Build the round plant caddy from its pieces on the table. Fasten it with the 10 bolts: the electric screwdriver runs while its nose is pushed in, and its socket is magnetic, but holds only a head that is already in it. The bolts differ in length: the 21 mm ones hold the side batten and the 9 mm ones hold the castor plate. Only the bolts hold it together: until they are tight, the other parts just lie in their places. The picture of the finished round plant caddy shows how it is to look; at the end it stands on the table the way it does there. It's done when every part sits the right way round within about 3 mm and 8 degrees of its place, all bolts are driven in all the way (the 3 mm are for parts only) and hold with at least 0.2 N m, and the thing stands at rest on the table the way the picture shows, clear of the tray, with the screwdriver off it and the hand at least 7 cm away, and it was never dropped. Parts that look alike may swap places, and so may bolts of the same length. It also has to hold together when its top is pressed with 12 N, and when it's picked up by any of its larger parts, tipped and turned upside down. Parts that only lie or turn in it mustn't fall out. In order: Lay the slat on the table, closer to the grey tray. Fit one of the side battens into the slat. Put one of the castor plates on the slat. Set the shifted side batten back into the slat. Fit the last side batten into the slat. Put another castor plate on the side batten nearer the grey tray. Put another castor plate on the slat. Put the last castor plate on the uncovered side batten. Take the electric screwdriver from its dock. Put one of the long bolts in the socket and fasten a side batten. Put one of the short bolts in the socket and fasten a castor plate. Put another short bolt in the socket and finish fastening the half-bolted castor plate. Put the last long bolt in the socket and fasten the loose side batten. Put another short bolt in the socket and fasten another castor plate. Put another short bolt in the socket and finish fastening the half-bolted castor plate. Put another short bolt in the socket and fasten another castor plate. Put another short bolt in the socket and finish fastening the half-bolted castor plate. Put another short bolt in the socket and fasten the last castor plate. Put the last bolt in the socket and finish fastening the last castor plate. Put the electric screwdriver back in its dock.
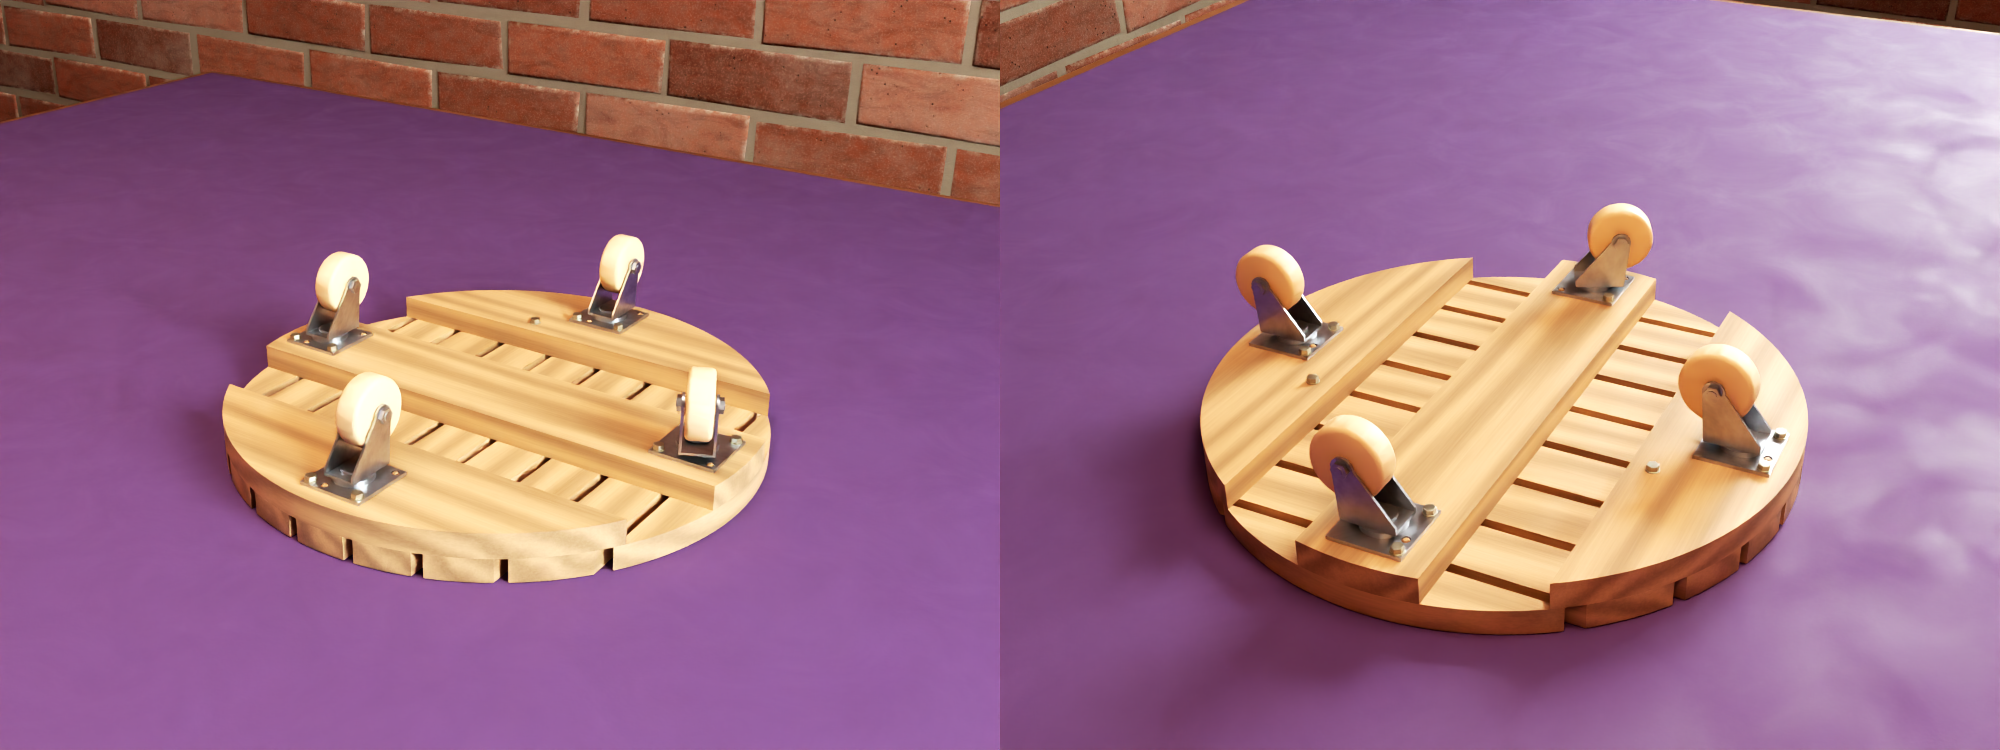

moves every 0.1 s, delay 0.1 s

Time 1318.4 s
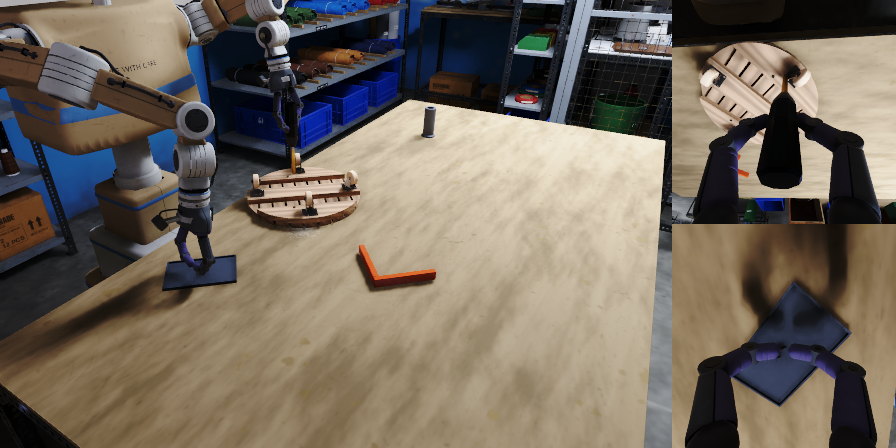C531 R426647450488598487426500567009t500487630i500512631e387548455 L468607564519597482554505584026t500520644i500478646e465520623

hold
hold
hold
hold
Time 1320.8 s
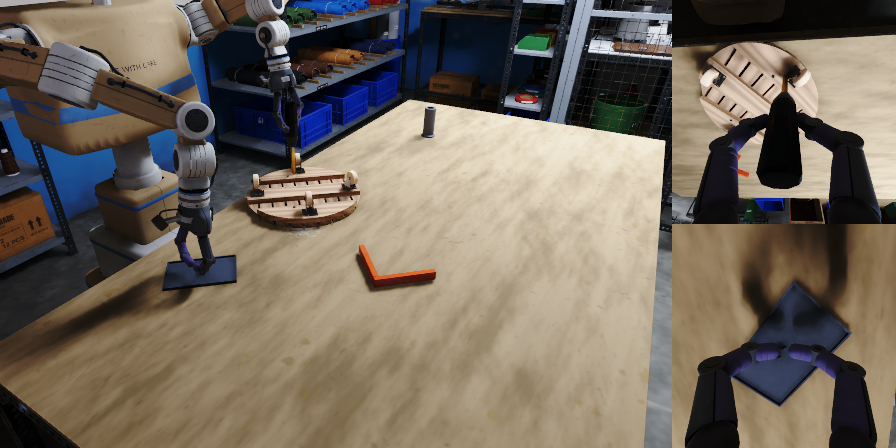C531 R426647450488598487426500567009t500487630i500512631e387548455 L468607564519597482554505584026t500520644i500478646e465520623

hold
hold
hold
hold
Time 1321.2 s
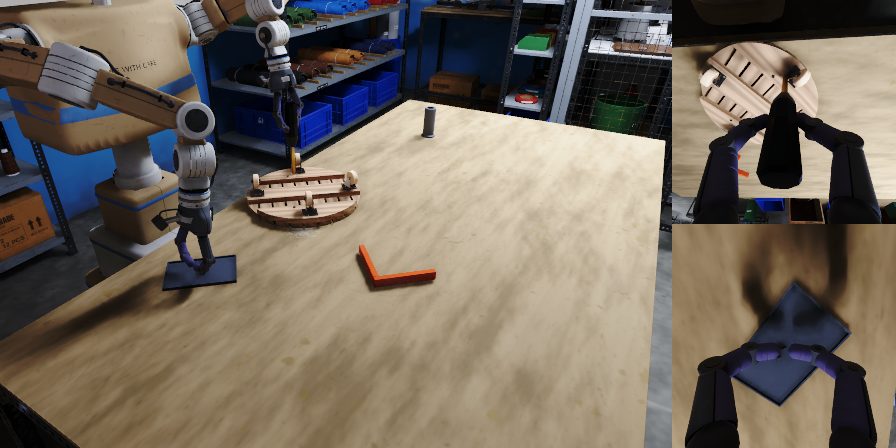C531 R426647450488598487426500567009t500487630i500512631e387548455 L468607564519597482554505584026t500520644i500478646e465520623

hold
hold
hold
hold
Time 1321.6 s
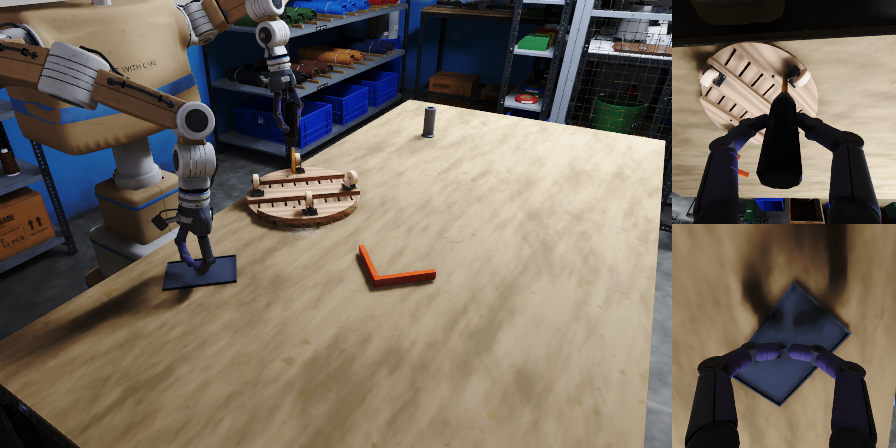C531 R426647450488598487426500567009t500487630i500512631e387548455 L468607564519597482554505584026t500520644i500478646e465520623

hold
hold
hold
hold
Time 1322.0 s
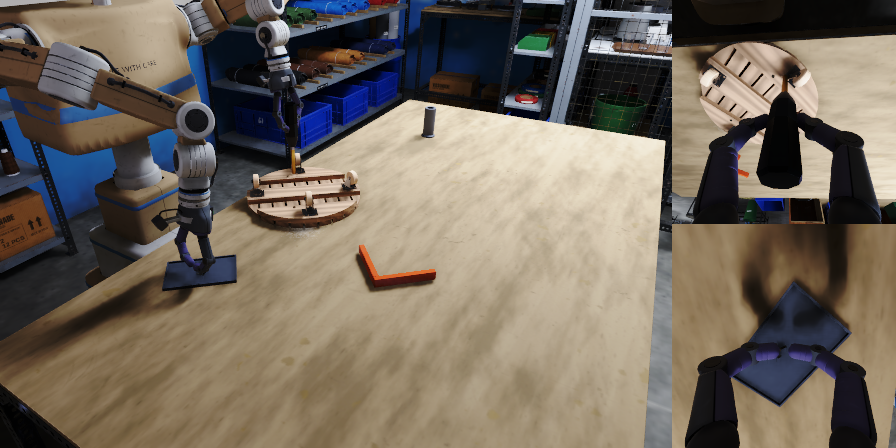C531 R426647450488598487426500567009t500487630i500512631e387548455 L468607564519597482554505584026t500520644i500478646e465520623

hold
hold
hold
hold
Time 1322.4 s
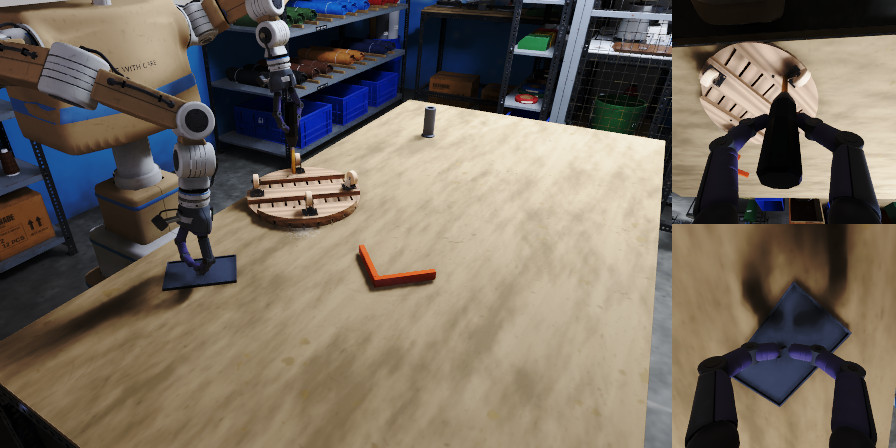C531 R426647450488598487426500567009t500487630i500512631e387548455 L468607564519597482554505584026t500520644i500478646e465520623

hold
hold
hold
hold
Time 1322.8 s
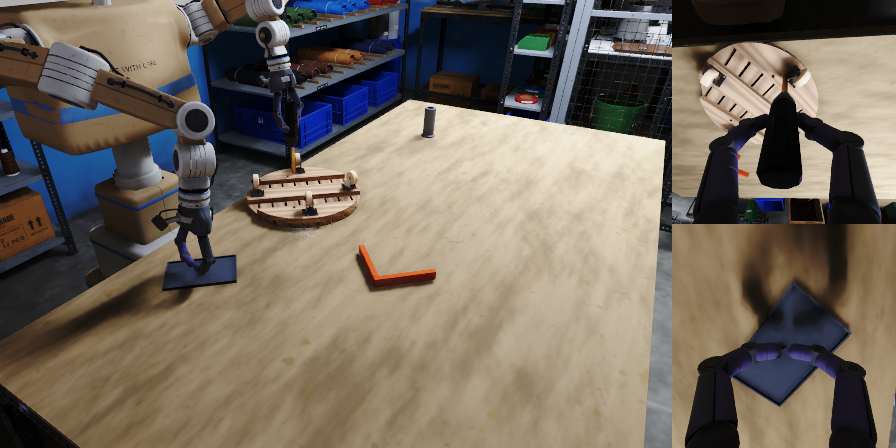C531 R426647450488598487426500567009t500487630i500512631e387548455 L468607564519597482554505584026t500520644i500478646e465520623

hold
hold
hold
hold
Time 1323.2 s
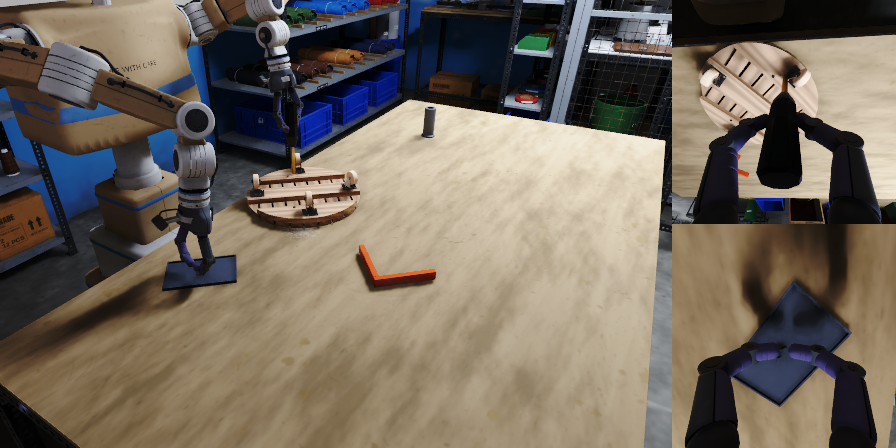C531 R426647450488598487426500567009t500487630i500512631e387548455 L468607564519597482554505584026t500520644i500478646e465520623

hold
hold
hold
R498499500500499500500
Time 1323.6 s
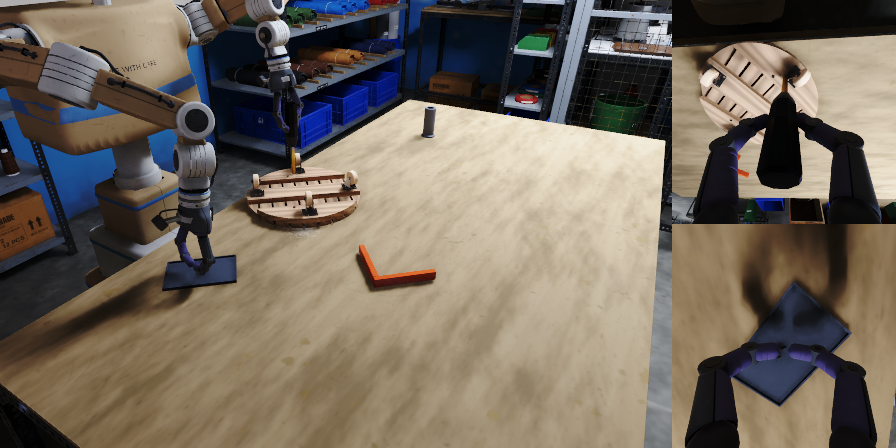C531 R426647450488598487426500567009t500487630i500512631e387548455 L468607564519597482554505584026t500520644i500478646e465520623

R498499500500497500500
R499498501500493499500
R499496501501488499500
R498496500502482499500
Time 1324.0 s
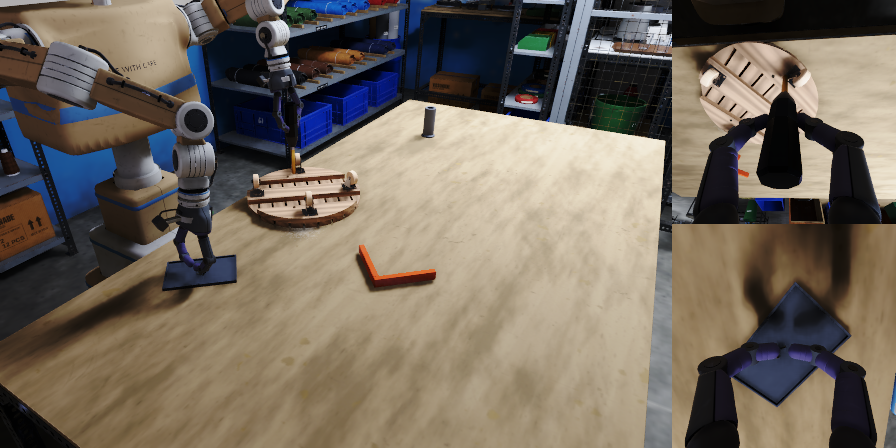C531 R426647450489598486422500563009t500487630i500512631e387547454 L468607563519597482554505584026t500520644i500478646e465520623

R498496500503476498500e492497489 Lt500470485
R499496500504470498500 Le501502498
R499497500503467499500e493493491
R498497501503466499500
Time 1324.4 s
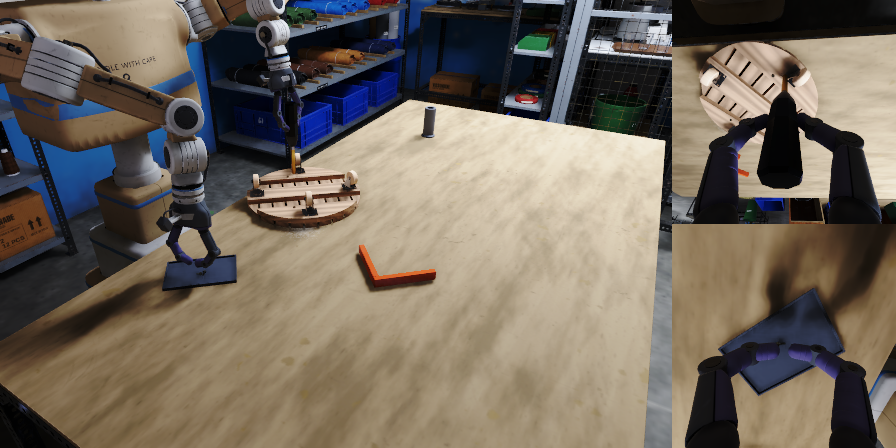C531 R426645450496599488405500532009t500487630i500512631e383545449 L468607563519596482554505584026t500520644i500478646e465519622

R500494501502465499500e493494492 L499501501t500469484
R499497501501465500500
R499500501501466500500e495500495
R499501501500464500500e494503493
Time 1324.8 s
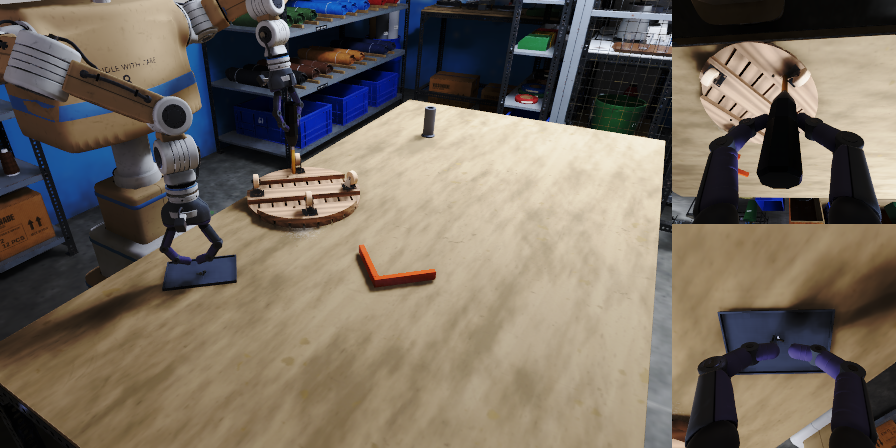C531 R426644451502599490402500480009t500487630i500512631e380541446 L468607564519597482554505584026t500520644i500478646e465519622

R499500501499464499500 L499502501
R500499501498465498500e493501492
R499502501498466497500 L499502501
R499503501498469497500e492504492
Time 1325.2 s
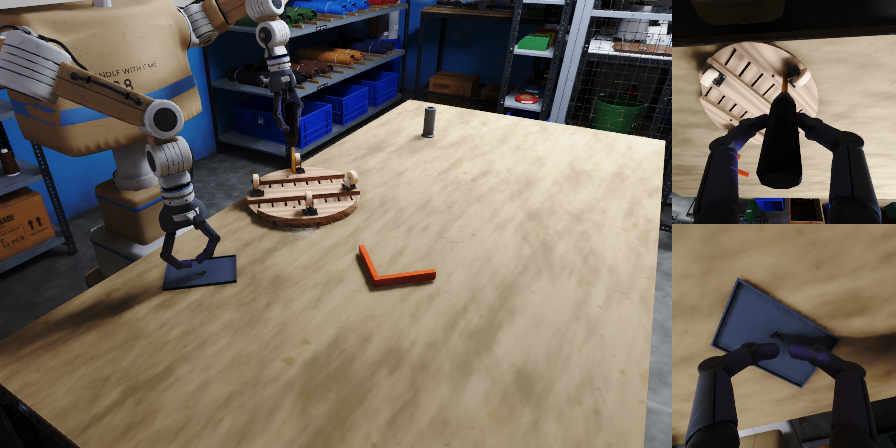C531 R426645452509599492427501432009t500487630i500512631e377542443 L468607563519596482554505584026t500520644i500478646e465520623

R499502501498472497500e492506492 Le502502498
R499501501499477498500e492508492
R500500500499484498500
R499501501499490499500e495507495
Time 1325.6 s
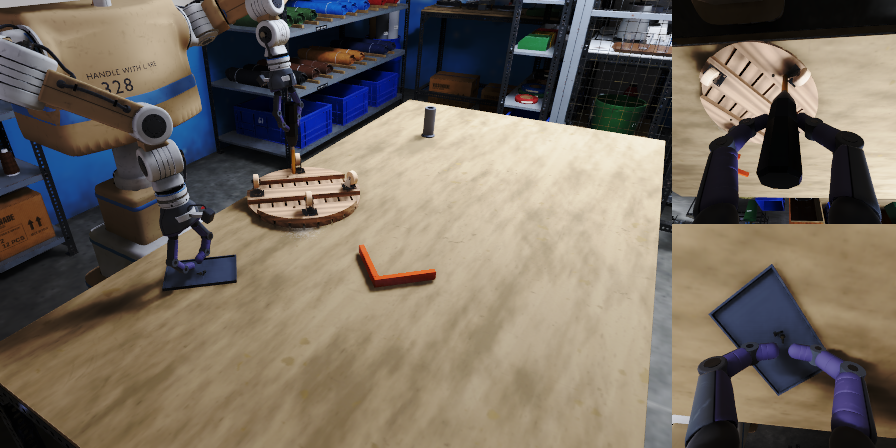C531 R426646452515599494461501408009t500487630i500512631e374543439 L468607563519596482554505584026t500520644i500478646e465520623

R500498500500495499500 Le502500497
L498502501
hold
hold
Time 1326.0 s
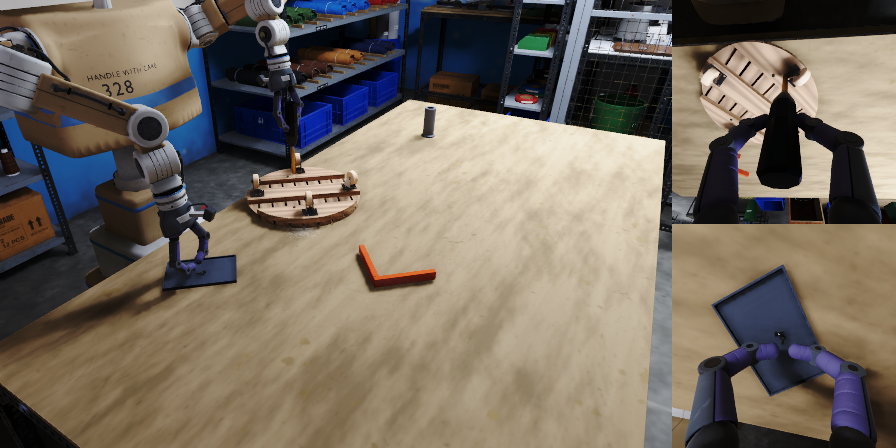C531 R426646452517598496471501404009t500487630i500512631e372544438 L468606563519596482554505584026t500520644i500478646e464520623

R499498501
hold
hold
hold
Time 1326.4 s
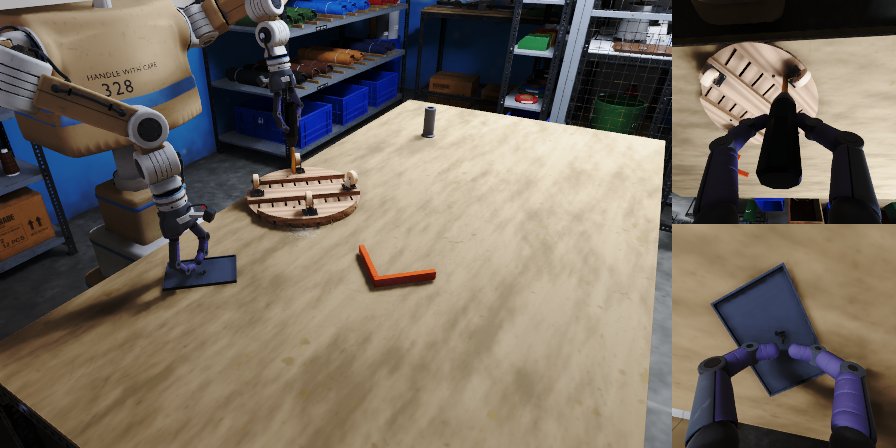C531 R426647452517598496470501404009t500487630i500512631e372544438 L468607563519597482554505584026t500520644i500478646e464520623

hold
hold
hold
hold
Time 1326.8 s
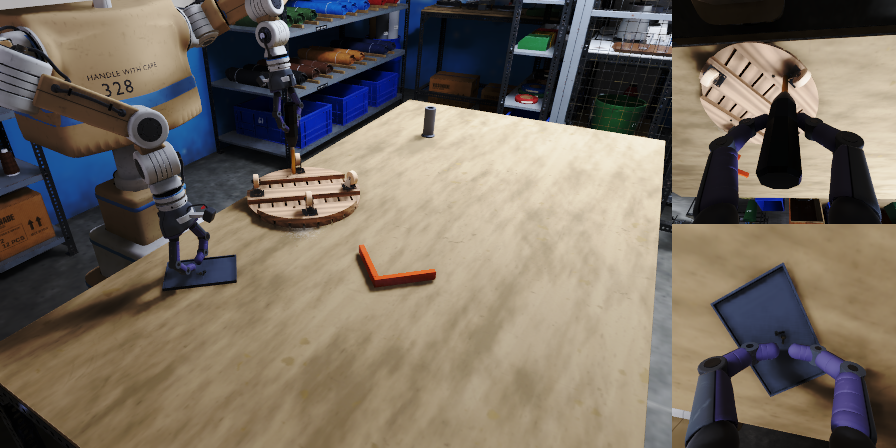C531 R426647452517598496470501404009t500487630i500512631e372544438 L468607563519597482554505584026t500520644i500478646e464520623

hold
hold
hold
hold
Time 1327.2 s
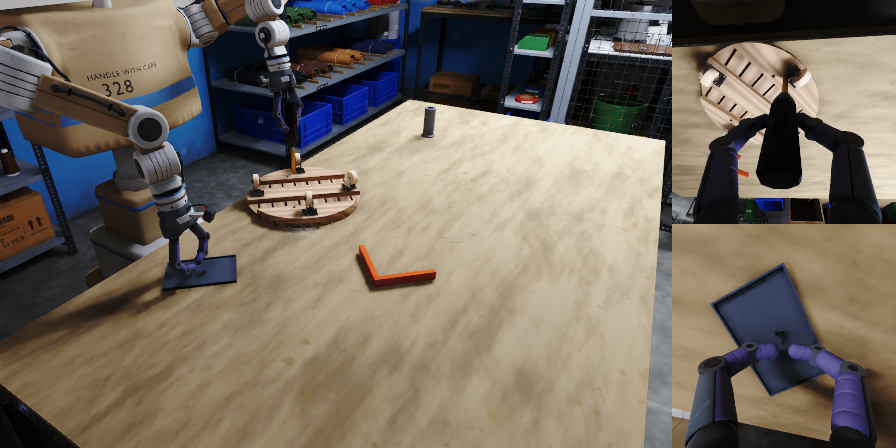C531 R426647452517598496470501404009t500487630i500512631e372544438 L468607563519597482554505584026t500520644i500478646e464520623

hold
hold
hold
hold
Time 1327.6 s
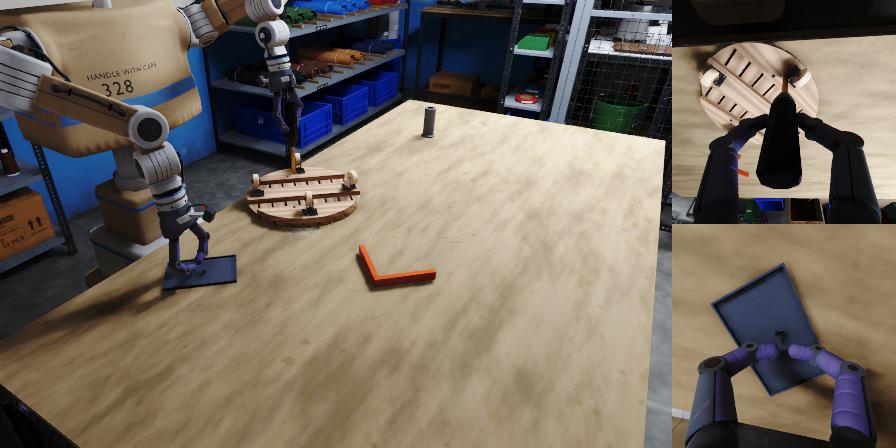C531 R426647452517598496470501404009t500487630i500512631e372544438 L468607563519597482554505584026t500520644i500478646e464520623

R499502501500501500500
R500505501499502500500
R500507500499503500500
R500508500500503500500
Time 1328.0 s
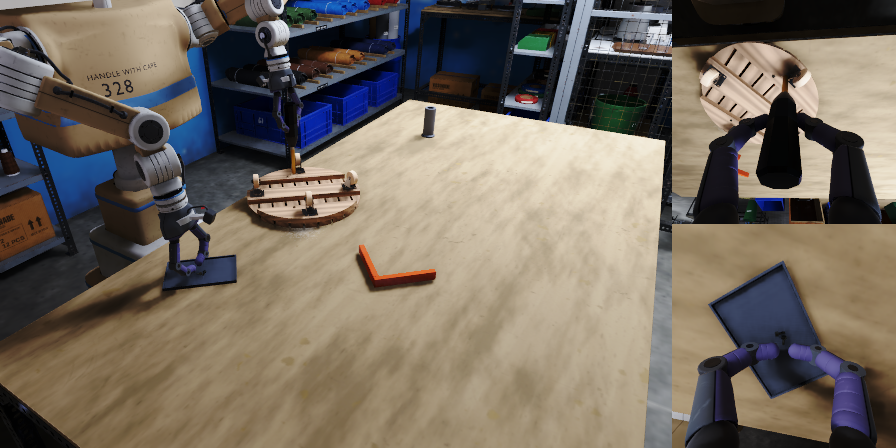C531 R426648452517598495469500405009t500487630i500512631e373545438 L468607563519597482554505584026t500520644i500478646e464520623

R499507501500502499500
R499504501
R499502500
R499501500
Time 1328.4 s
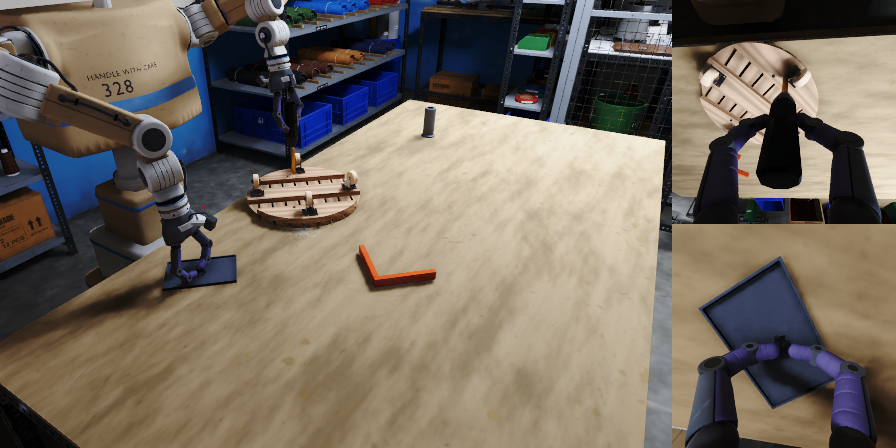C531 R426652452517598494466500406009t500487630i500512631e374548439 L468607563519597482554505584026t500520644i500478646e464520623

hold
hold
L499502501
hold
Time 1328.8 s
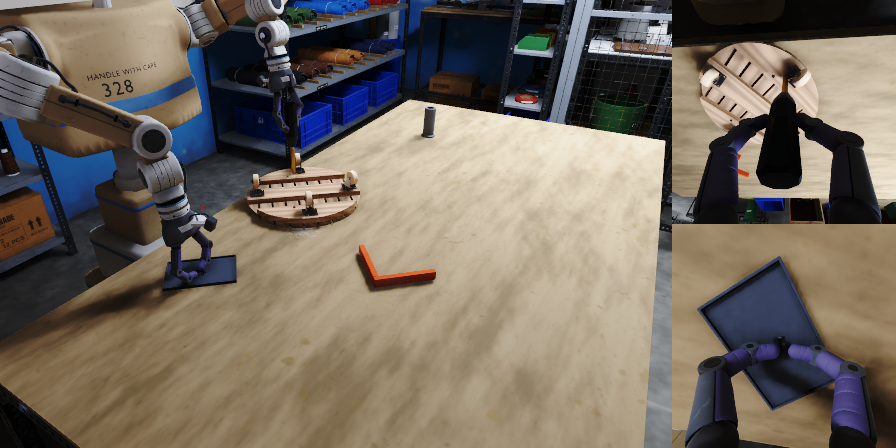C531 R426652452517598494466500406008t500487630i500512630e374548439 L468607563519596482554505584026t500520644i500478646e464520623

hold
hold
hold
Rt500500501
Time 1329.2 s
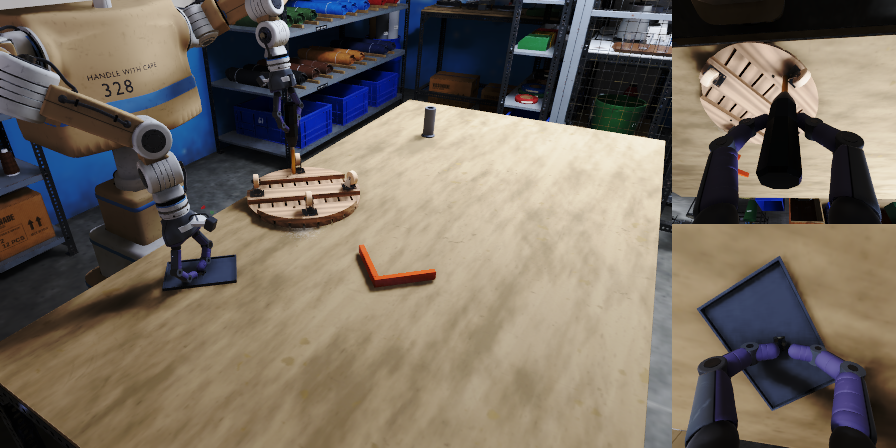C531 R426652452517598494466500406008t500487630i500512630e374548439 L468607563519597482554505584026t500520644i500478646e464520623

hold
Rt500505500i500495500
hold
Rt500504500i500495500
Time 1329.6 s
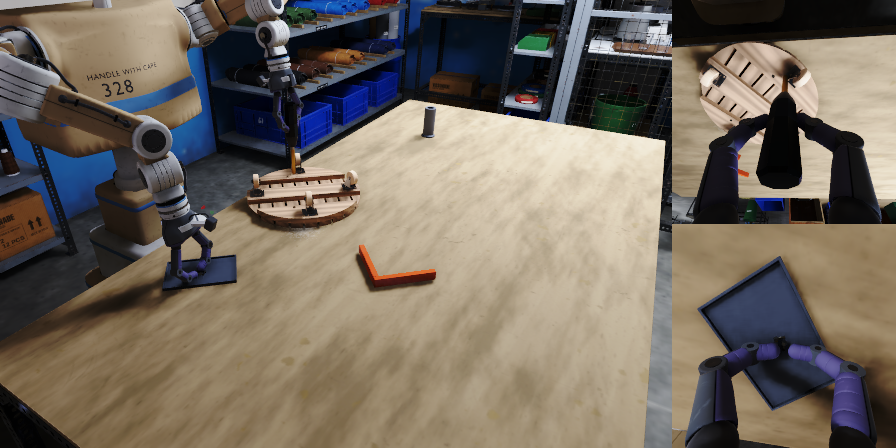C531 R426652452517598494466500406006t500489630i500512631e374548439 L468607563519597482554505584026t500520644i500478646e464520623

R499498501t500503500i500495500
R499496501t500503501
R499495501t500502498i500495497
R499493500t500509492i500484488
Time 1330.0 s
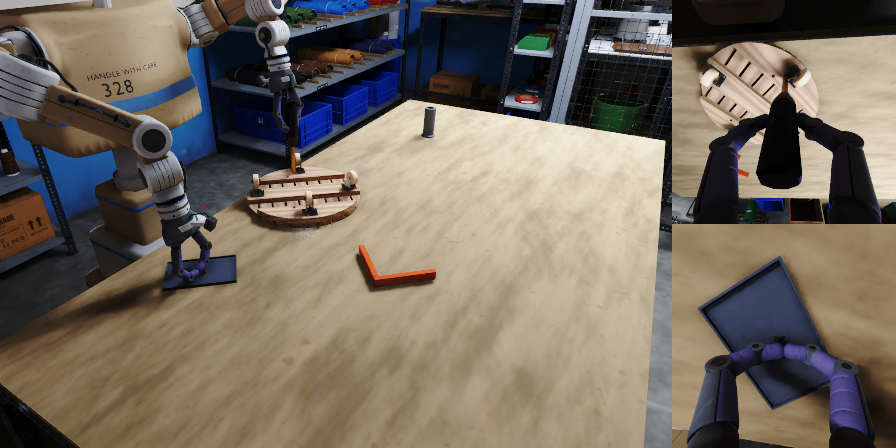C531 R426652452517598494466500406000t500493630i500507631e374548439 L468607563519597482554505584026t500520644i500478646e464520623

R499492500t500516486i500475478
R499494500t500518485i500473476
Rt500519485i500472476
R499498501
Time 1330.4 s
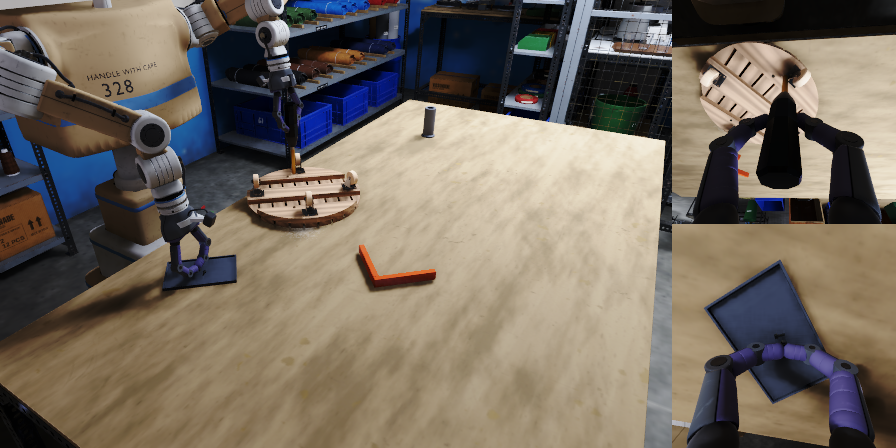C531 R426649452517598494466500406000t500493629i500506630e373546438 L468607563519597482554505584026t500520644i500478646e464520623

Rt500518485
Ri500472475
R499499500
Rt500516487i500474478
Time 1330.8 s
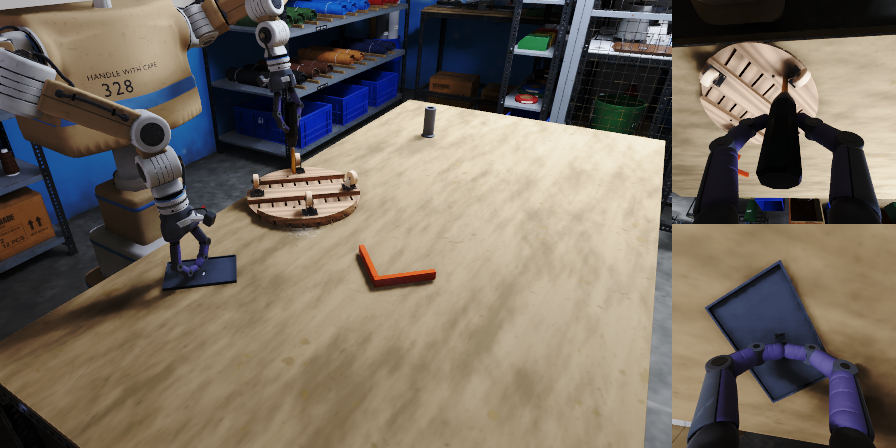C531 R426649452517598494466500406000t500494630i500506631e373546438 L468607563519597482554505584026t500520644i500478646e464520623

Rt500514489i500477482
Rt500512491i500480485
Rt500510493i500484489
Rt500507495i500487492
